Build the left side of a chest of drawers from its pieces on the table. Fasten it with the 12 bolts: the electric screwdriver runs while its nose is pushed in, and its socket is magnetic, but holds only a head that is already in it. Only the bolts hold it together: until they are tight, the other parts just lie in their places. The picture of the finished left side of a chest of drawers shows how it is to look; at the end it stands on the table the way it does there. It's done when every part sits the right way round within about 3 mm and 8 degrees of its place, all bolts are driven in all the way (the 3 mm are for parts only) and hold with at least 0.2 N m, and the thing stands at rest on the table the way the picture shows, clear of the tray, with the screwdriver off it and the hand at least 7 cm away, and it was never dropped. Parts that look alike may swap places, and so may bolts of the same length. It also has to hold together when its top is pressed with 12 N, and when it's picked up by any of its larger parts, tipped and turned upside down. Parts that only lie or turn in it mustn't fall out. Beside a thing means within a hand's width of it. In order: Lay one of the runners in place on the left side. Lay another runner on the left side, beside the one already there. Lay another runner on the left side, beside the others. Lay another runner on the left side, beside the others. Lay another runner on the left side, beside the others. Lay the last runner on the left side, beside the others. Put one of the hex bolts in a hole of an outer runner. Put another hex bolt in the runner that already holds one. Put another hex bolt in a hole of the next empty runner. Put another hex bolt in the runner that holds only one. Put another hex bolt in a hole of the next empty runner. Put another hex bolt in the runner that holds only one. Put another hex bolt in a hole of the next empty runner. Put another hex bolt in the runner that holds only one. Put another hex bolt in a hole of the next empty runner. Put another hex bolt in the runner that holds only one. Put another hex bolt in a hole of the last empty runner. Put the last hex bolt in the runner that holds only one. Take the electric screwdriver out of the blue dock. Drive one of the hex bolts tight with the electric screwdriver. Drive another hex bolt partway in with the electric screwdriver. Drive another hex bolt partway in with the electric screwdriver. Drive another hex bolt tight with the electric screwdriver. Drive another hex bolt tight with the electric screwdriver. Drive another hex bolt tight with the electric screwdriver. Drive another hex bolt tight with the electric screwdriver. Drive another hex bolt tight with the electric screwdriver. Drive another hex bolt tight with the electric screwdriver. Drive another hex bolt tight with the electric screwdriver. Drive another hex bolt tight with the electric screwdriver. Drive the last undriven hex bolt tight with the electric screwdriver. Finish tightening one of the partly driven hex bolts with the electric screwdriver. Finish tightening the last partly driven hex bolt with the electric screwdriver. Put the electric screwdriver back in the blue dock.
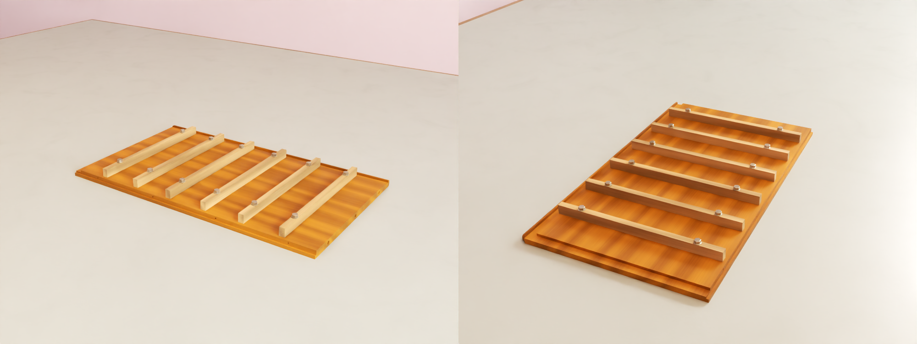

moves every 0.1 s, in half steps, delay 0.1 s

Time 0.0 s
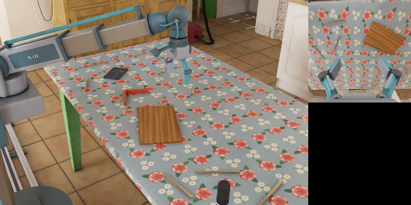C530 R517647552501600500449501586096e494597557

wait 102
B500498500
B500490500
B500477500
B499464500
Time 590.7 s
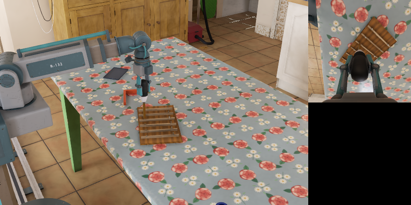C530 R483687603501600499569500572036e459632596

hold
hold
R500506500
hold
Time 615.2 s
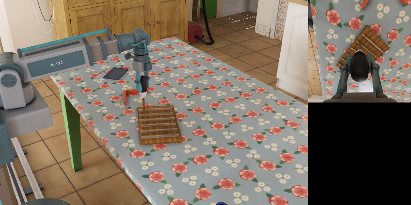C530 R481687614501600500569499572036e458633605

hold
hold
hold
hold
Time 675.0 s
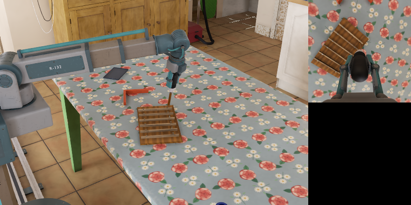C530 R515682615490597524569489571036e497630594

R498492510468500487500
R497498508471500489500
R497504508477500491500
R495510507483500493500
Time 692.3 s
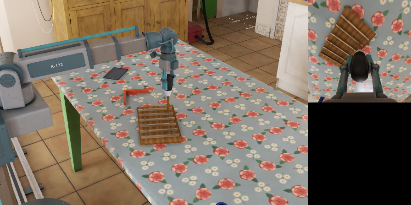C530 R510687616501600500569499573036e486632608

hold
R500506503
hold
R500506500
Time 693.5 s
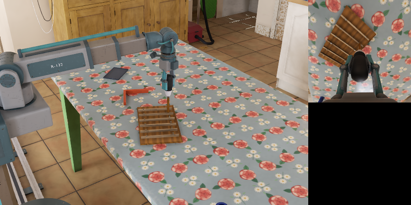C530 R510687617501600500569500573036e486632609

hold
R498506499
hold
hold
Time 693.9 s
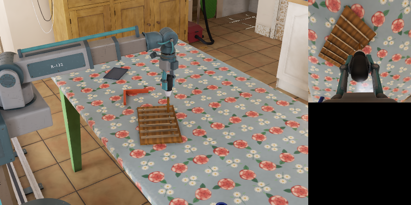C530 R510688616501600500569500573036e486632609

hold
hold
hold
hold
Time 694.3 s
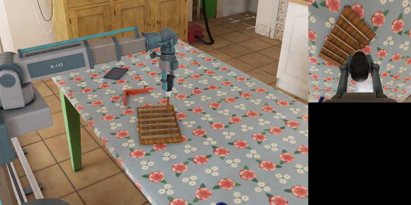C530 R510688616501600500569499573036e486632608

hold
hold
R500506500
R500508500
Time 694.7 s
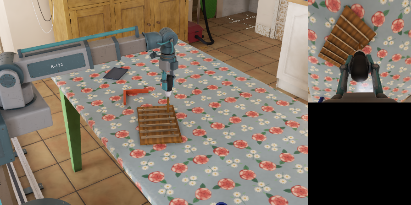C530 R510688616501600500569499573036e486633608

R502510501
R499512502
R499514502
R500514500
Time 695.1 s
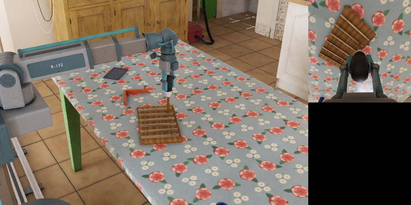C530 R510688617501600500569500573036e486633609

R500516500
R500518500
R500520500
hold
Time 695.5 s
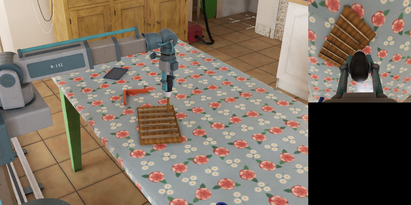C530 R510689617501600500569499573036e486633609

R500522500
hold
hold
hold
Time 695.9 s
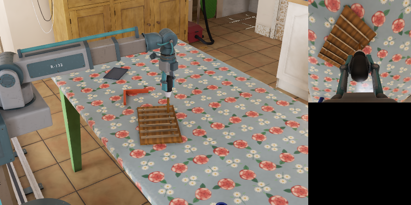C530 R510689617501600500569499573036e486634609

hold
hold
hold
hold
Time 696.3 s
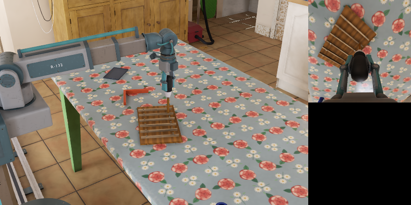C530 R510689617501600500569499573036e486634609

hold
hold
hold
hold
hold
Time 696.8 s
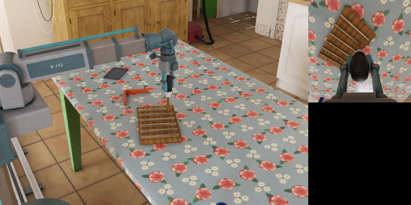C530 R510689617501600500569499573036e486634609

hold
hold
hold
hold
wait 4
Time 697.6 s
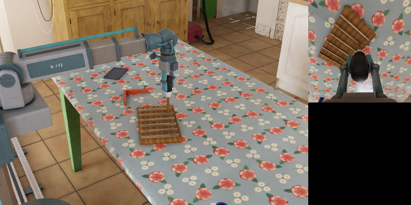C530 R510689617501600500569499573036e486634609

hold
hold
hold
hold
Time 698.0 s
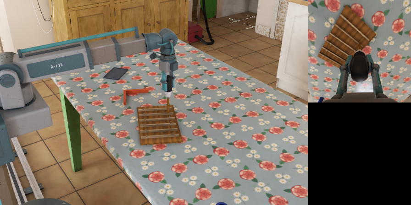C530 R510689617501600500569499573036e486634609

hold
hold
hold
hold
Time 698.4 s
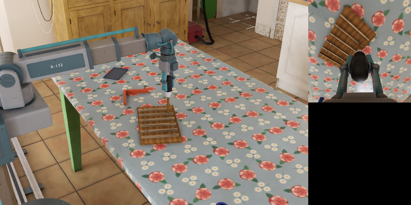C530 R510689617501600500569499573036e486634609

R500518500
R502510501
R502504501
R501500498502500501500
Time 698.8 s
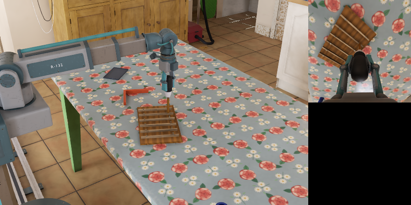C530 R510689617501600500569499573036e486633609

R502498494505500503500
R505500489509500504500
R510504482514500508500
R512506476519500508500
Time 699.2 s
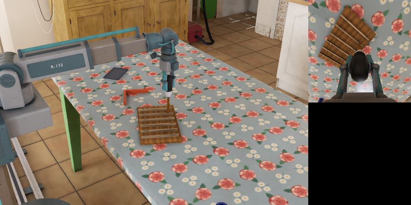C530 R511688616500600502569499573036e487633607

R513506468525500510500
R515508464528500512500
R515510462531500512500
R516512463530500514500
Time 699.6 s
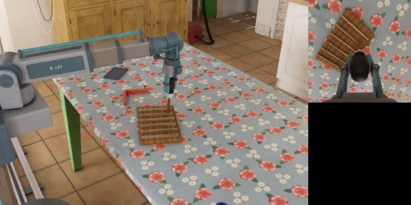C530 R513688611494599515569493572036e492634597

R515512464530500514500
R513512468528500512500
R511510471524500512500
R508504479517500507500
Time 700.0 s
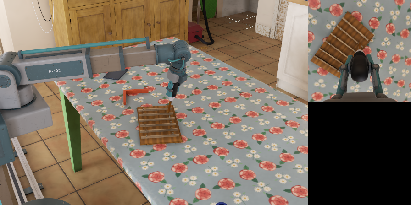C530 R515690605487594532570486570036e498637583

R505494486511500505500
R502472494500500500500
R500454500489500495500
R499450504477500491500
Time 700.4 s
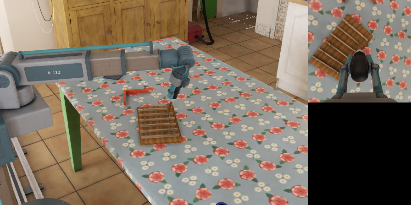C530 R516689602484591539570483569036e501638578

R496458509469500488500
R495468511464500485500
R495478511464500485500
R496488512466500486500
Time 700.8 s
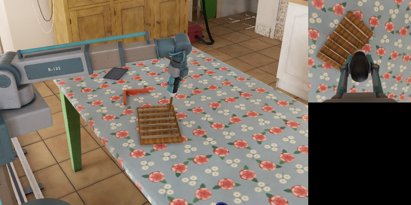C530 R516682603490596524569489571036e497630586

R496496512470500486500
R498504510475500490500
R497508508480500491500
R497514505485500494500
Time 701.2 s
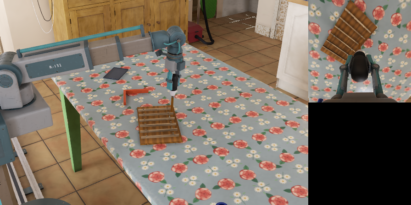C530 R515681605498600506569497572036e493627596

R498518503
R499514502
hold
hold
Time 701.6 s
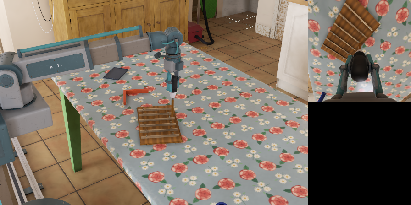C530 R515684606500600500569500572036e491629600

hold
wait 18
R496498499
R486500500
R481500499
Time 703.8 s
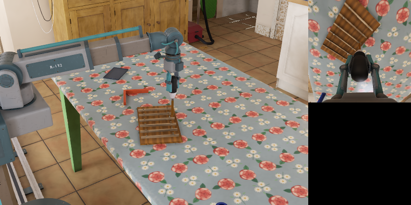C530 R515684606500600500569500572036e491629600

R480500501
R486500500
hold
R496502499
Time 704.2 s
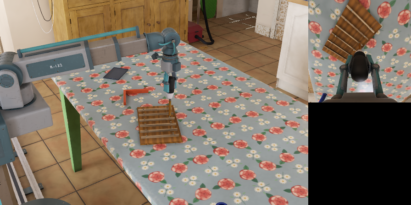C530 R512685606500600500569500572036e488630600

hold
R500504500
R500504500
R502504501500522500500
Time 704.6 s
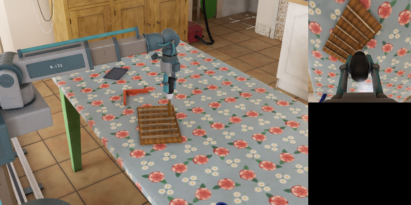C530 R511685606500600500569500572036e487630599

R500502500500562500500
R500502500499600502500
R500500500499622502500
R500500500499630502500
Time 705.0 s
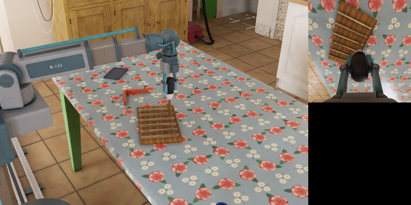C530 R511686606500600500590500543036e487631599

R500500500497634500500
R500500500497612500500
R500498500500570500500
R500498500501510498500
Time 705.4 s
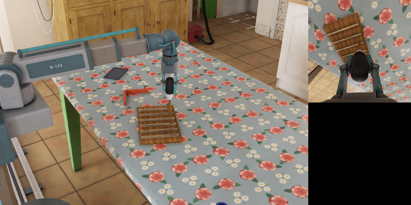C530 R511686606499600499597501475036e488631600

R500498500503446500500
R500498500501402498500
R500500500501378498500
R499500502501370498500
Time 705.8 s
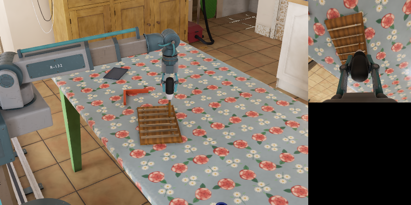C530 R512686606500600499600500503036e488631600

R499500502501368498500
R502498501501390498500
R502498501501430498500
hold
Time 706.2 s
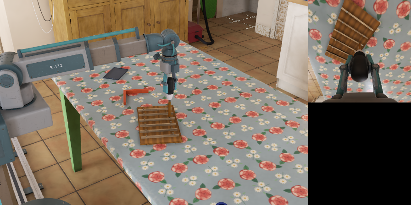C530 R511686606500600499575500566036e487631600

hold
hold
hold
hold
R500498500
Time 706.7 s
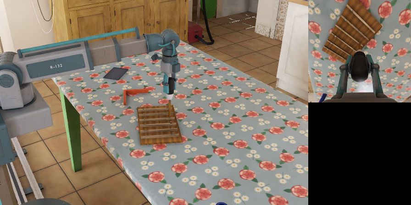C530 R512686606500600499569500572036e487631600

R500498497
hold
hold
R498498499
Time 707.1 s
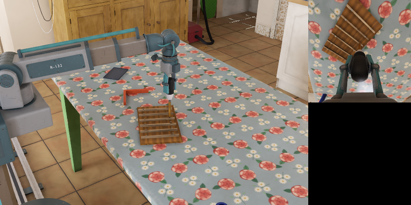C530 R511686606501600500569500572036e487631599

hold
hold
R498500499
R498502499
